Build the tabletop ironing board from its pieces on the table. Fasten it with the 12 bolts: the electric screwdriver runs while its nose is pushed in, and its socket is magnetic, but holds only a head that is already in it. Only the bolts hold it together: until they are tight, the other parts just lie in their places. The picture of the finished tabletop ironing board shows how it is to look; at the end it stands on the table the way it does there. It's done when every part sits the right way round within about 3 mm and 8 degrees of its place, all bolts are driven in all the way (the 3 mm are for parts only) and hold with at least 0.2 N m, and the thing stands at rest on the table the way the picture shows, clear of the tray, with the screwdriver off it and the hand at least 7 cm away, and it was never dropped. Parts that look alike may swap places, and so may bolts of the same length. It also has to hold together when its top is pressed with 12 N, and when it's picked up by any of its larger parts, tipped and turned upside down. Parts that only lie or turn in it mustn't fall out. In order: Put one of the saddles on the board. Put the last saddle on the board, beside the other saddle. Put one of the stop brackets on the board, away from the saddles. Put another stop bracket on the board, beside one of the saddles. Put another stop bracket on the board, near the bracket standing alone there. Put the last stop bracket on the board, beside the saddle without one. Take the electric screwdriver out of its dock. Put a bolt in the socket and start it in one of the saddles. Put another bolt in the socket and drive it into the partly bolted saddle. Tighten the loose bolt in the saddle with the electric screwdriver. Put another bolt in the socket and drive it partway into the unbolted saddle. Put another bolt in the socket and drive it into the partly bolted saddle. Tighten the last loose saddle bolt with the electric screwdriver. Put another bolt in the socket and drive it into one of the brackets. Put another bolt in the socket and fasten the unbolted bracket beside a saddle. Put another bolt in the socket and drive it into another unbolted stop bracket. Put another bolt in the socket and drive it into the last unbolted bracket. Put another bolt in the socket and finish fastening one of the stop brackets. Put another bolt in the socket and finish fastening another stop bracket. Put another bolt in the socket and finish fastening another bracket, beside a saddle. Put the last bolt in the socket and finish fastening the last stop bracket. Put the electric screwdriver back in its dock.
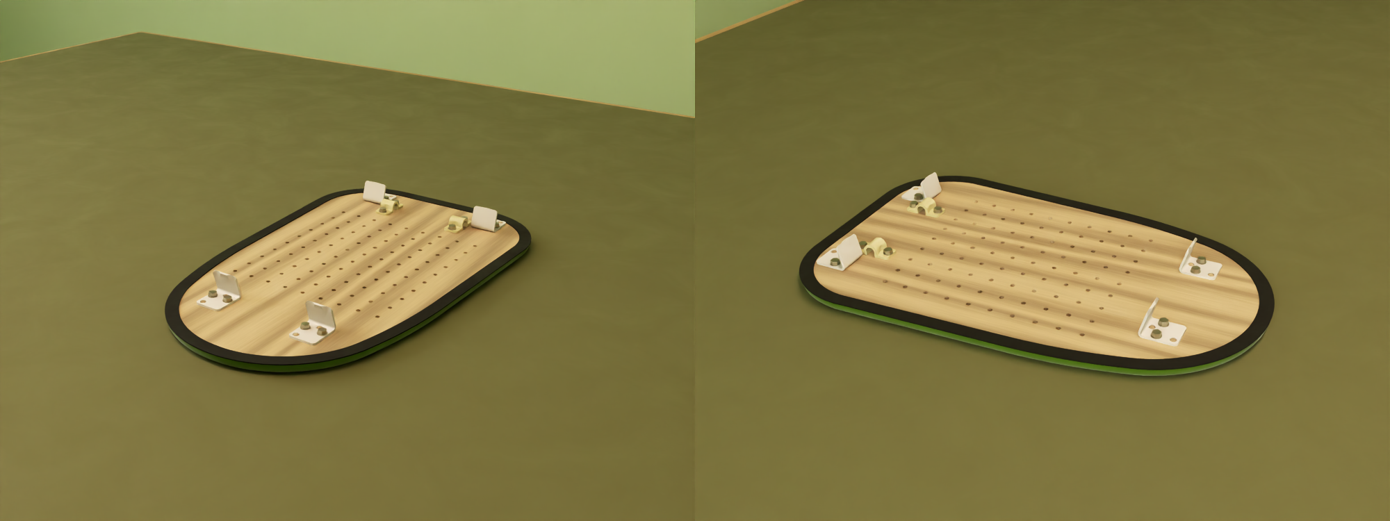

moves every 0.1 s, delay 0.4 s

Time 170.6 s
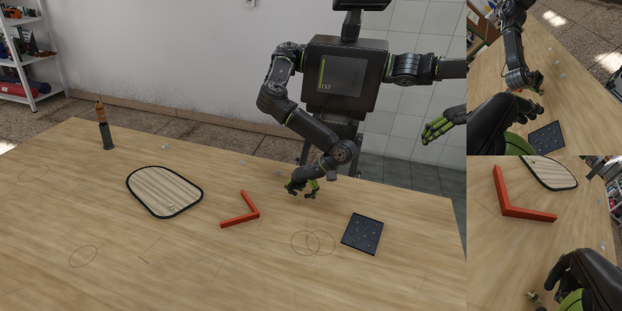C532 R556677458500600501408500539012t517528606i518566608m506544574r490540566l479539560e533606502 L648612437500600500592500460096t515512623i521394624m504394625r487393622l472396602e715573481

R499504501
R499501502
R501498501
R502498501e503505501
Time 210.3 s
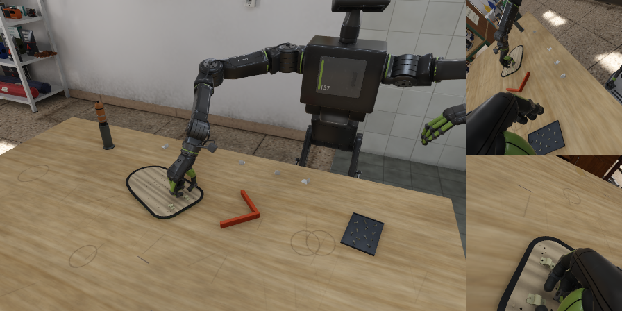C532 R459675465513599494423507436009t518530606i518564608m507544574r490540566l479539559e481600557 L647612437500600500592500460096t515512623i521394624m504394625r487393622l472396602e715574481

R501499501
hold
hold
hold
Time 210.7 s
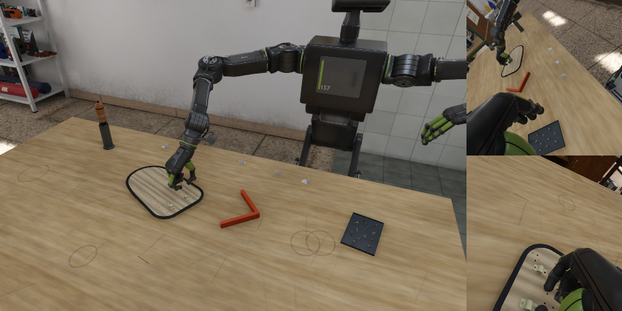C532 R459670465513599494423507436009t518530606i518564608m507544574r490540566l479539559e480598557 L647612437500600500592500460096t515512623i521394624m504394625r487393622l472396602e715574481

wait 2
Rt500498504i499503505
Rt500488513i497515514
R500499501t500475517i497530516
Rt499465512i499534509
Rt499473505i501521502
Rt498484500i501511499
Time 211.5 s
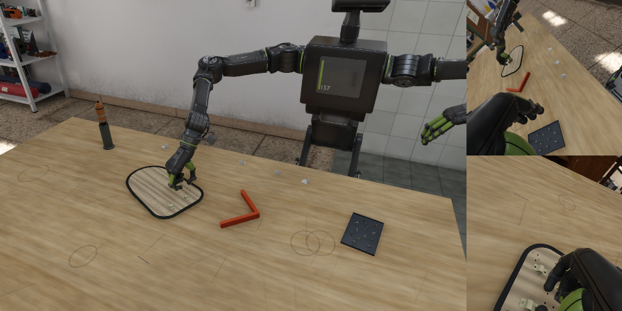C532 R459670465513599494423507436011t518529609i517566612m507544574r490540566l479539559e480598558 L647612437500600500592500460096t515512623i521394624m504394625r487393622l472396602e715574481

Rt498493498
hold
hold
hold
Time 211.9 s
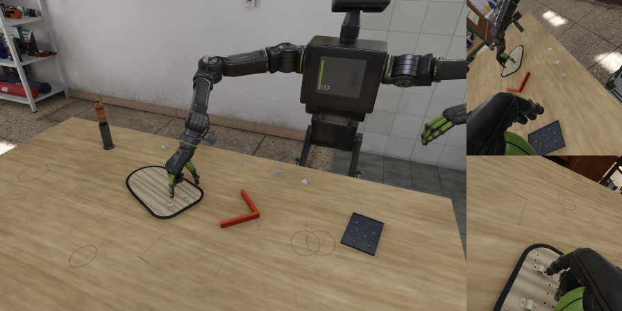C532 R459670465513599494423507436065t517492624i515602625m507544574r490540566l479539559e480598558 L647612437500600500592500460096t515512623i521394624m504394625r487393622l472396602e715574481

hold
hold
hold
hold
hold
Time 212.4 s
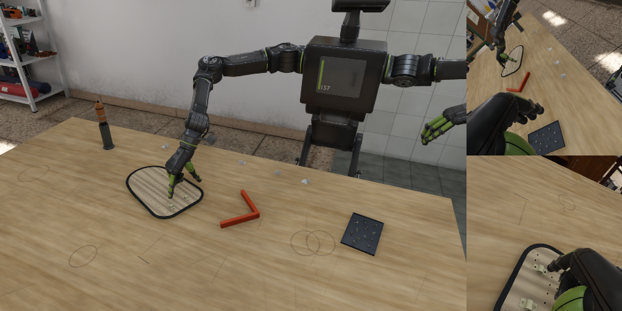C532 R459670465513599494423507436072t515488623i515605624m507544574r490540566l479539559e480598558 L647612437500600500592500460096t515512623i521394624m504394625r487393622l472396602e715574481

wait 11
R502498501500501499500t500503501i500497501
R510497502500503496500
R521494502499505492500t500508502i500491502
R533492503499508488500i500492501
R541490503500511484500t500512500i500487500
R546490504501513483500t500509500i500490500e500494499
R548490504502514484500i500489500
R548491506503514485500t500506499i500489500
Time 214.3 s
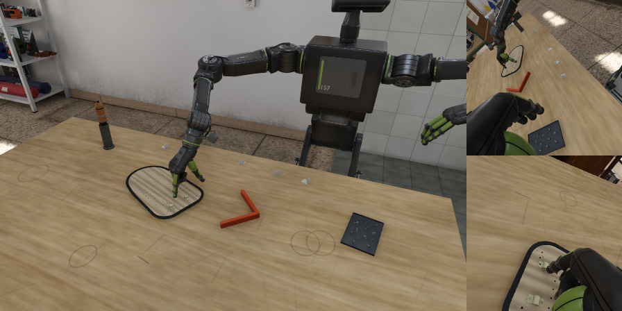C532 R465668466521597492421513441063t515493624i515598626m507544574r490540566l479539559e480598559 L647612437500600500592500460096t515512623i521394624m504394625r487393622l472396602e715574481

R548493509504514485500t500510500i500489500
R549492509506515486500t500511500i500489500
R550493509507515488500t500510500i500488500
R550495509508516491500t500509500i500494500
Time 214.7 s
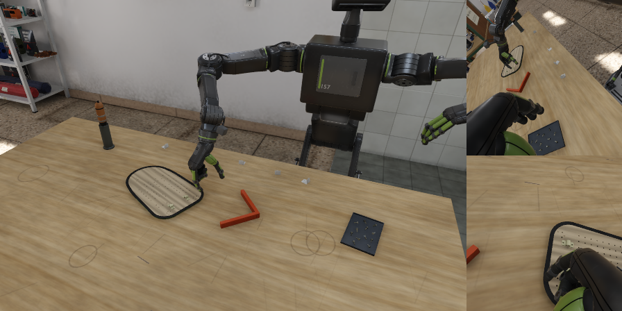C532 R486664466541590487416532457045t515504625i515584626m507544574r490540566l479539559e480596559 L647612437500600500592500460096t515512623i521394624m504394625r487393622l472396602e716573481

R550498510509517492500t500509500i500494500 L500499501
R550498511510517494500t500510500i500494500e508496475
R550497513511517496500t500511500i500494500 Le499501500
R550497515512518499500
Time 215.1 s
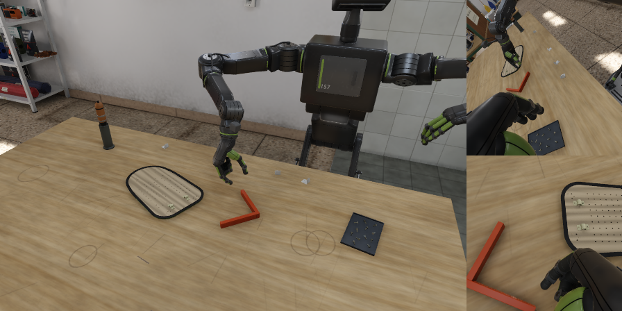C532 R508661469554582483416551480025t515516625i515570626m507544574r490540566l479539559e481596555 L647612437500600500592500460096t515512623i521394624m504394625r487393622l472396602e715573481

R551497516511519501500t500508498i501489497m500500499r500500499
R550502518511519504500t501517494i503479493m500500497r500500497l500500498
R550502518511520507500t502521492i504477491l500500497
R550504518510521510500t501514495i502487495m500500497r500500497l501500497
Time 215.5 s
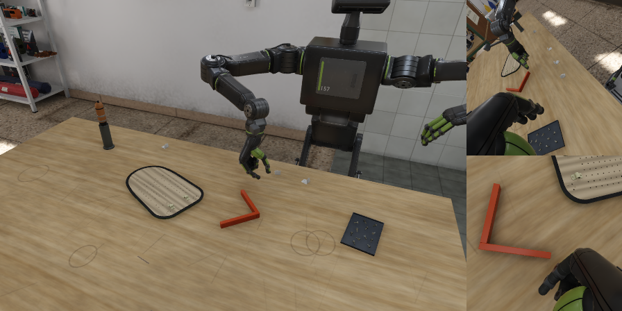C532 R530660473555581480419558510010t515528625i515563626m507544574r490540566l479539559e485593543 L648612437500600500592500460096t515512623i521394624m504394625r487393622l472396602e715573481

R550506517509521512500t501509497i501493497m500500497r500500497l501501497
R545510515508519514500t500494503i498511504m500500502r500500502l500500503
R537514513506517513500i498511503m500500502l499501504
R522517509504510508500
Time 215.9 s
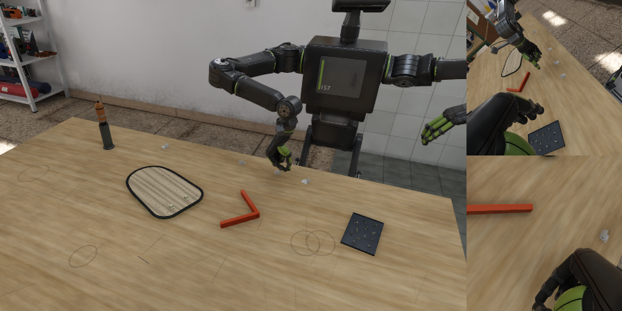C532 R551662480543588479423547542000t515539622i517549622m507544571r490540563l479539557e497594524 L648612437500600500592500460096t515512623i521394624m504394625r487393622l472396602e715573481

R508516506501504502500m500500502r500500502l500500501
R500509503
hold
Rm500500501
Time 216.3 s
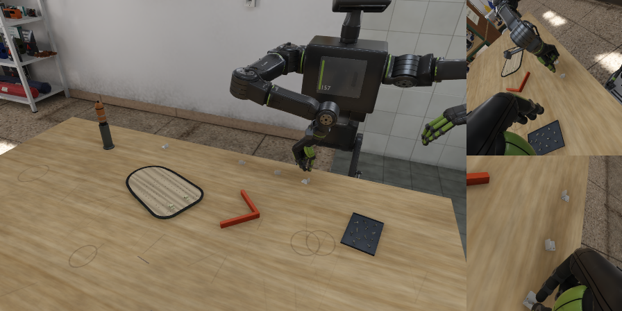C532 R569667485520596481430527566001t515535624i516558625m507544572r490540565l479539559e515598509 L648612437500600500592500460096t515512623i521394624m504394625r487393622l472396602e715573481

hold
hold
hold
hold
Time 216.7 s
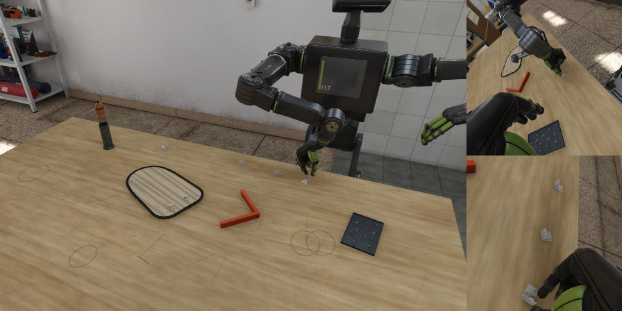C532 R569671486519596481431527567004t515533625i516560625m507544574r490540566l479539559e515600509 L647612438500600500592500460096t515512623i521394624m504394625r487393622l472396602e715573481

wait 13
R499501502
R498506502
R497510502500501500500
R497511501
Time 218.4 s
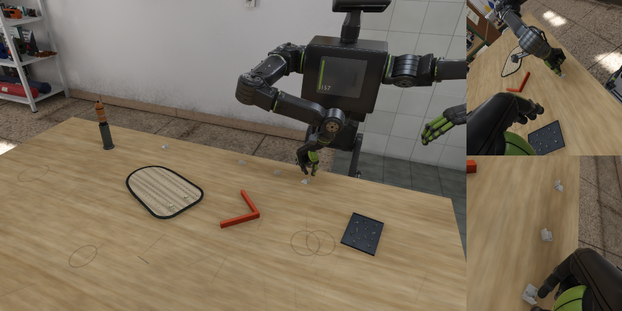C532 R569671486519596481431527567004t515533625i516560625m507544574r490540566l479539559e515600509 L648612437500600500592500460096t515512623i521394624m504394625r487393622l472396602e715573481

R498509501
R499507501
R500505500
hold
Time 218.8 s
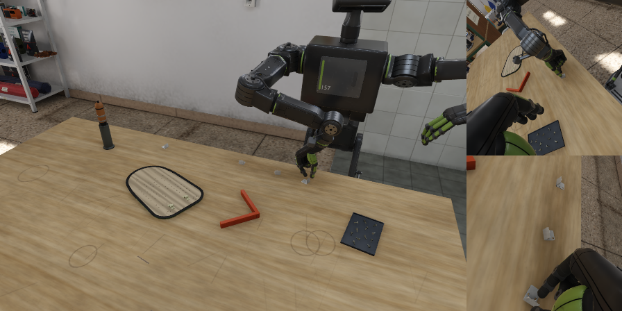C532 R569675486519596481432527568004t515533625i516560625m507544574r490540566l479539559e515602509 L648612437500600500592500460096t515512623i521394624m504394625r487393622l472396602e715573481

hold
Rt500503500i500498500
Rt500506499i501496500
Rt500506500i501496500
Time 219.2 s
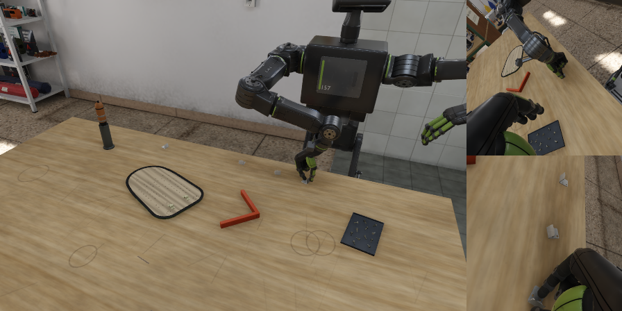C532 R568677486519596481431527568004t515533625i516560625m507544574r490540566l479539559e515603509 L648612437500600500592500460096t515512623i521394624m504394625r487393622l472396602e715573481

Rt500505500i501496500
Rt500504500i500496500
Rt500504500i500496500
Rt499501500i500495500
Rt500505498i501496498m500499499r500500499
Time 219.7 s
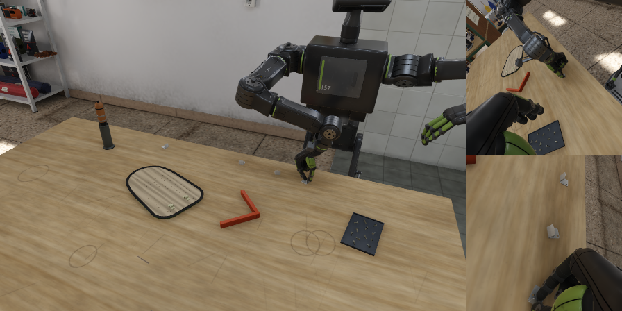C532 R568677486519596481431527568000t515539625i517556625m507544574r490540566l479539559e515603509 L648612437500600500592500460096t515512623i521394624m504394625r487393622l472396602e715573481

Rt501507497i501495497m500500497r500500497l500500498
Rt501509497i501495498
Rm500500497r500500497l500500497
Ri501493498m500500497r500500497
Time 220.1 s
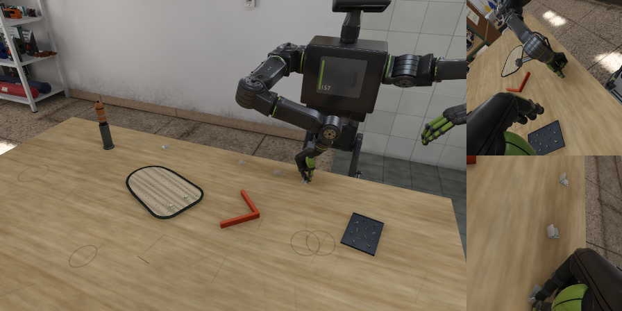C532 R568677486519596481431527568000t515540625i516553626m507544574r490540566l479539559e515603509 L648612437500600500592500460096t515512623i521394624m504394625r487393622l472396602e715573481

Rt500506499m500500497l500500498
Rm500500497r500501498l500501498
Rt501507498
Rm500500498r499501498
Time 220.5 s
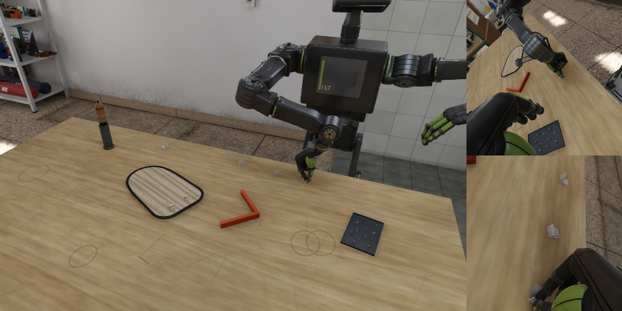C532 R568677486519596481431527568000t515542624i516554626m507544570r490540562l479539556e515603509 L648612437500600500592500460096t515512623i521394624m504394625r487393622l472396602e715573481

Rl500501499
hold
hold
hold
hold
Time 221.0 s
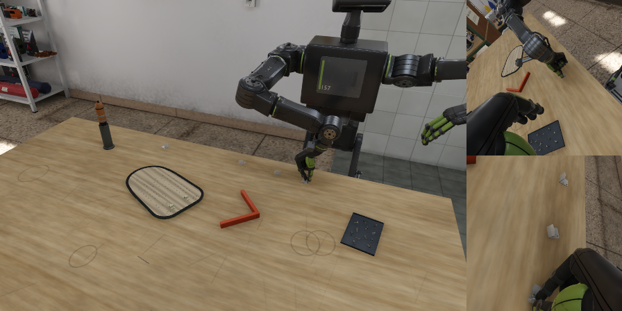C532 R568677486519596481431527568000t515542625i516554626m507544566r490541559l478541554e515603509 L648612437500600500592500460096t515512623i521394624m504394625r487393622l472396602e715573481

hold
hold
hold
hold
hold
hold
hold
Ri501494498
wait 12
R500493502t502507498
R500486502
R497476501
R493468502
R478473504
R460484506
R451493506
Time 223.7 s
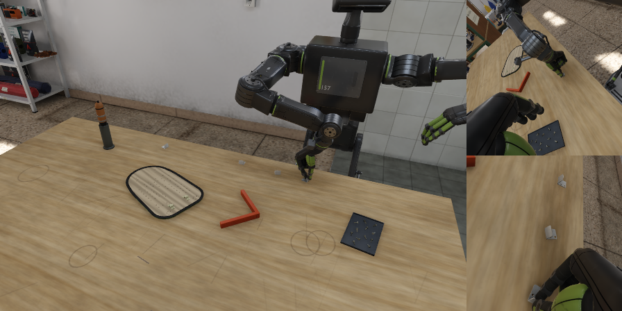C532 R569673486519596481431527568000t515542625i516554626m507544566r490541559l478541554e514600510 L648612437500600500592500460096t515512623i521394624m504394625r487393622l472396602e715573481

R450498506500501500500
R450500506
R450501505
R450501504
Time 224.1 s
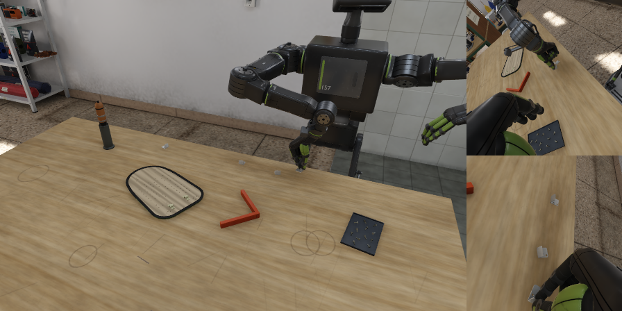C532 R557664488519596481432527568000t515542625i516554626m507544566r490541559l478541554e502594518 L648612437500600500592500460096t515512623i521394624m504394625r487393622l472396602e715573481

R450501504
R450501506
R450502507500501501500
R450500507e486495529
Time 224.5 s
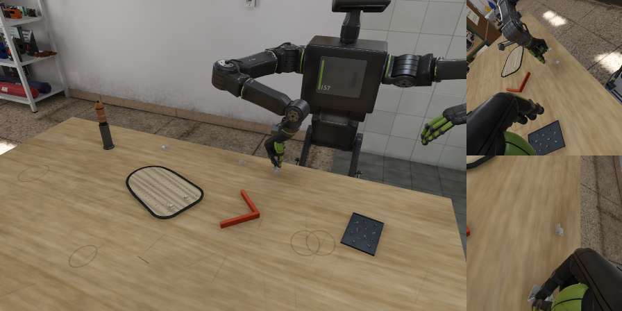C532 R535664490519596481432527568000t515542625i516554626m507544566r490541559l478541554e490593533 L648612437500600500592500460096t515512623i521394624m504394625r487393622l472396602e715573481

R449498506
R448497506500501500500
R448499507
R448498506t501507497
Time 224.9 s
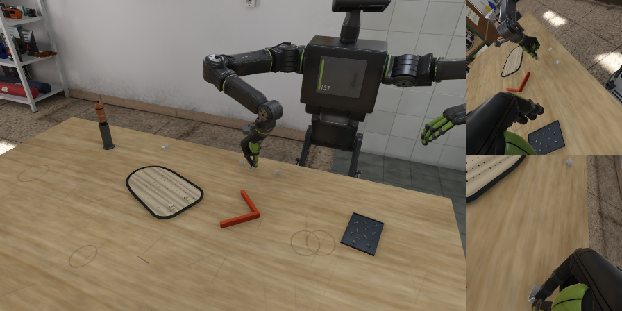C532 R514665493519596481433527569000t515542625i516554626m507544566r490541559l478541554e483592547 L648612437500600500592500460096t515512623i521394624m504394625r487393622l472396602e715573481

R449499505
R449499504
R449499504
R449498505500501501500
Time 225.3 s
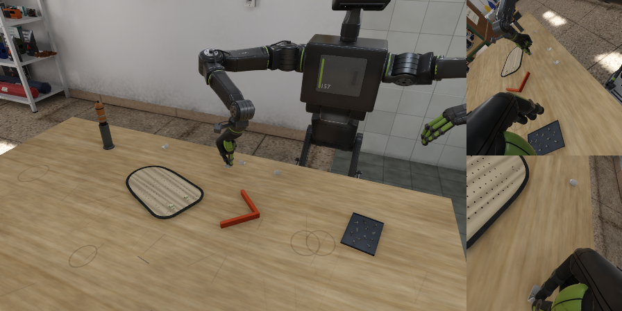C532 R491664496519596481433527569000t516542625i516554626m507544566r490541559l478541554e480591558 L647612437500600500592500460096t515512623i521394624m504394625r487393622l472396602e716573481

R450498505
R450498505t500507498
R450498505
R451499505499501501500
